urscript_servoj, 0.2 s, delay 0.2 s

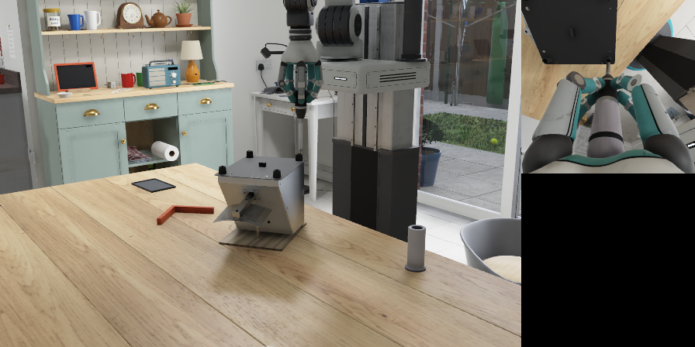R joints -31 -2 141 1 40 -131, 334 168 361, 0 1 -100, -95 31 0, 25, tips 0 -21 146, 19 -7 147, 12 16 146, -12 16 146, -20 -7 147. Torso joints 835. Base. Camera 1339 1481 571, -54 -81 -24, -83 56 -2
servoj([-0.5419, -0.0340, 2.4685, 0.0158, 0.7000, -2.2919])
rq_move(215)
set_thumb([0.000, -0.021, 0.146])
set_index([0.019, -0.007, 0.147])
set_middle([0.012, 0.016, 0.146])
set_ring([-0.012, 0.016, 0.146])
set_little([-0.020, -0.007, 0.147])
set_torso([0.835])
set_base([0.000, 0.000, 0.0000])

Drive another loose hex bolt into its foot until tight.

servoj([-0.5722, -0.0377, 2.4724, 0.0165, 0.6992, -2.2625])
rq_move(239)
set_thumb([-0.003, -0.002, 0.135])
set_index([-0.008, 0.002, 0.129])
set_middle([0.000, -0.001, 0.134])
set_ring([0.003, -0.009, 0.127])
set_little([0.009, 0.000, 0.128])
set_base([0.000, 0.000, -0.0001])
